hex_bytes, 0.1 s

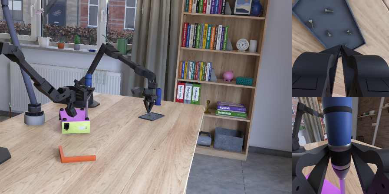R -248 327 1571, 63 -7 77, 77 1 -63, 34. L 49 496 1860, -3 100 -3, 35 -2 -94, 2. Camera 1298, 2 22 98, 100 -7 0

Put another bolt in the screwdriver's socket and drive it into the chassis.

8008008008008008008DB73C8567D87CD75F7E8FFF
